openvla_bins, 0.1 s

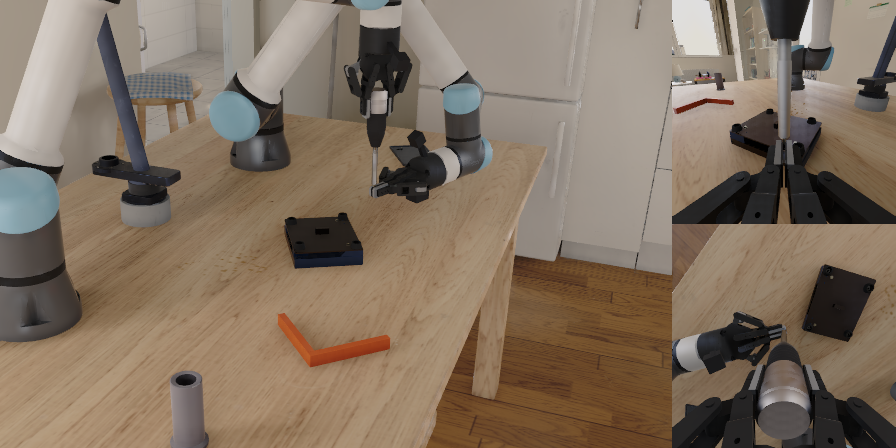R 78 -228 1542, -2 92 40, -91 15 -40, 37. L 91 -70 1622, -78 31 -55, -63 -32 71, 2. Camera 658, 2 -92 -39

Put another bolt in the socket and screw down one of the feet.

128 128 128 127 147 136 82 128 128 128 128 128 128 1
